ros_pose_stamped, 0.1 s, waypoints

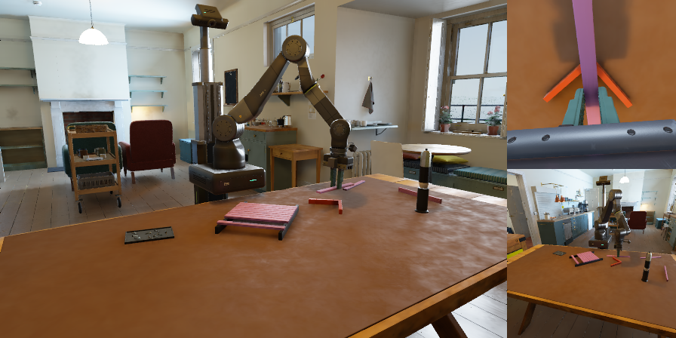R 454 275 89, -3 -2 -100, 98 18 -4, 19. Base. Camera 1446 -700 415, -84 50 -19, 51 86 -1
pose: {position: {x: 0.4543, y: 0.2753, z: 0.0893}, orientation: {x: -0.642, y: -0.767, z: 0.020, w: 0.006}}
gripper: {position: 0.0187}
base: {forward: 0.0000, left: 0.0000, turn_left: 0.000}

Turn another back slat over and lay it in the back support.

pose: {position: {x: 0.4531, y: 0.1996, z: 0.1008}, orientation: {x: -0.702, y: -0.712, z: 0.032, w: 0.001}}
gripper: {position: 0.0002}
base: {forward: -0.0002, left: 0.0010, turn_left: 0.000}
